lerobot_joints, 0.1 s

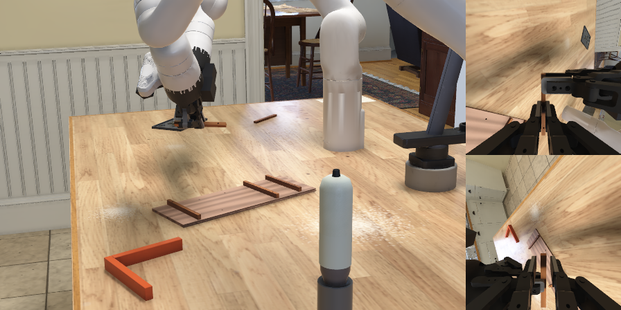R joints -39 37 -43 128 -71 19 48, 471 -173 146, 30 64 -71, -30 -64 -71, 22. L joints 16 49 -21 83 -38 52 20, 448 -126 147, -30 -64 -71, -30 -64 70, 5. Camera 678 1230 450, -21 -94 -27, -97 22 -3
{"right_j1.pos": -38.5, "right_j2.pos": 36.8, "right_j3.pos": -43.0, "right_j4.pos": 128.0, "right_j5.pos": -70.6, "right_j6.pos": 18.6, "right_j7.pos": 47.5, "right_grip.pos": 26, "left_j1.pos": 16.3, "left_j2.pos": 49.5, "left_j3.pos": -21.3, "left_j4.pos": 83.3, "left_j5.pos": -37.6, "left_j6.pos": 51.6, "left_j7.pos": 19.5, "left_grip.pos": 6}

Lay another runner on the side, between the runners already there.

{"right_j1.pos": -38.8, "right_j2.pos": 35.7, "right_j3.pos": -42.3, "right_j4.pos": 128.1, "right_j5.pos": -69.3, "right_j6.pos": 20.0, "right_j7.pos": 46.2, "right_grip.pos": 26, "left_j1.pos": 16.3, "left_j2.pos": 49.5, "left_j3.pos": -21.3, "left_j4.pos": 83.3, "left_j5.pos": -37.6, "left_j6.pos": 51.6, "left_j7.pos": 19.5, "left_grip.pos": 0}
